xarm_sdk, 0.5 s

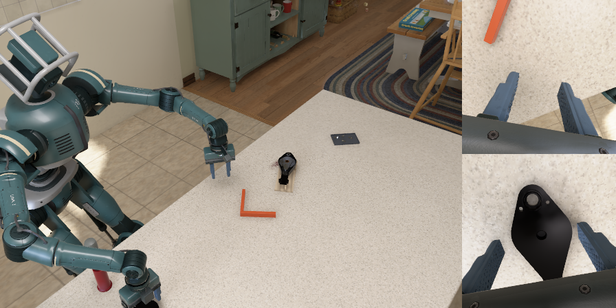R 532 -376 31, -4 3 -100, 46 89 0, 88. L 583 193 99, 1 -1 -100, -88 -47 0, 48. Base. Camera 1064 -1030 1199, -27 75 -61, 95 31 -4
right.set_servo_cartesian([532.1, -376.5, 30.9, 179.7, -2.8, 152.8])
right.set_gripper_position(682)
left.set_servo_cartesian([582.7, 193.4, 98.9, -179.8, -0.7, -61.8])
left.set_gripper_position(368)
base.move(0.0, 0.0, 0.0)

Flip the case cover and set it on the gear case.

right.set_servo_cartesian([534.4, -375.0, 15.4, 179.8, -2.4, 153.4])
left.set_servo_cartesian([582.7, 193.1, 98.7, -179.8, -0.7, -61.8])
